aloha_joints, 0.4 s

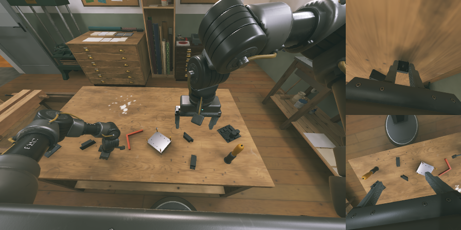R joints 115 12 -86 124 -83 25 -155, 381 -66 461, 0 0 -100, 0 100 0, 110. L joints 68 35 -126 80 -66 -29 -123, 432 479 28, -2 53 -85, -100 -3 0, 28. Torso joints 865. Base. Camera 129 3 799, 66 2 -75, 3 -100 0
[1.196, 0.610, -2.204, 1.390, -1.159, -0.514, -2.142, 0.25, 2.005, 0.206, -1.495, 2.165, -1.457, 0.442, -2.712, 1.00, 0.865, 0.000, 0.000, 0.000]

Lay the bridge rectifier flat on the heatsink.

[1.245, 0.641, -2.194, 1.471, -1.219, -0.517, -2.102, 0.00, 2.005, 0.207, -1.496, 2.164, -1.457, 0.442, -2.713, 1.00, 0.865, 0.000, 0.000, 0.000]
